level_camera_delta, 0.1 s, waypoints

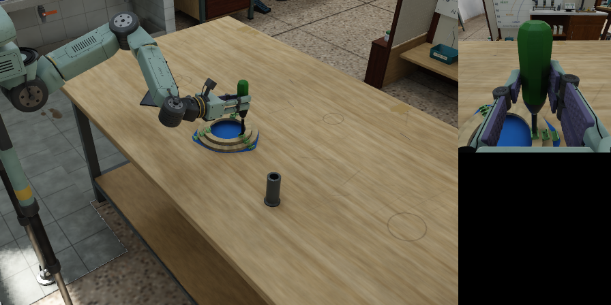R 37 758 1220, 80 19 56, 58 -1 -82, 33. Base. Camera 927, 0 62 78, 100 0 0

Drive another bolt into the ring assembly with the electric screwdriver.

R500504500499501502487
